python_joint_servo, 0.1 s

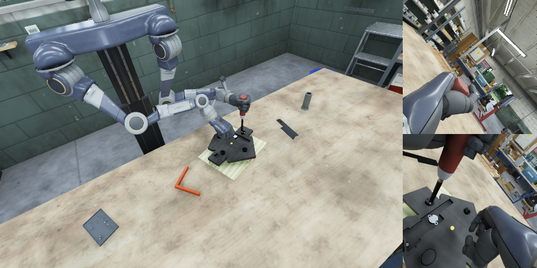R joints -50 50 -52 47 4 -65 65, 342 318 116, 0 0 -100, 87 49 0, 1, tips 18 35 106, 18 59 108, 6 43 74, -10 40 66, -21 39 59. L joints 28 -12 37 93 110 -65 -13, 373 411 280, 82 -57 9, -56 -82 -10, 0, tips 36 -65 102, 19 -34 73, 5 -33 72, -9 -29 68, -20 -28 66. Torso joints 684. Base. Camera 941 -76 829, -67 30 -68, 50 86 -12
right.servo_j([-0.865, 0.867, -0.915, 0.813, 0.073, -1.131, 1.133])
right.gripper.move(0.001)
right.move_thumb(0.018, 0.035, 0.106)
right.move_index(0.018, 0.059, 0.108)
right.move_middle(0.006, 0.043, 0.074)
right.move_ring(-0.010, 0.040, 0.066)
right.move_little(-0.021, 0.039, 0.059)
left.servo_j([0.490, -0.216, 0.653, 1.620, 1.913, -1.134, -0.232])
left.gripper.move(0.000)
left.move_thumb(0.036, -0.065, 0.102)
left.move_index(0.019, -0.034, 0.073)
left.move_middle(0.005, -0.033, 0.072)
left.move_ring(-0.009, -0.029, 0.068)
left.move_little(-0.020, -0.028, 0.066)
torso.move(0.684)
base.move(0.000, 0.000, 0.000)

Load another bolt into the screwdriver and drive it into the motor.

right.servo_j([-0.864, 0.866, -0.915, 0.814, 0.073, -1.132, 1.133])
right.move_thumb(0.018, 0.036, 0.106)
right.move_middle(0.006, 0.044, 0.074)
right.move_ring(-0.010, 0.040, 0.065)
left.servo_j([0.488, -0.216, 0.651, 1.618, 1.909, -1.130, -0.237])
left.gripper.move(0.001)
left.move_thumb(0.034, -0.074, 0.096)
left.move_index(0.022, -0.042, 0.054)
left.move_middle(0.006, -0.044, 0.055)
left.move_ring(-0.011, -0.043, 0.054)
left.move_little(-0.022, -0.039, 0.047)
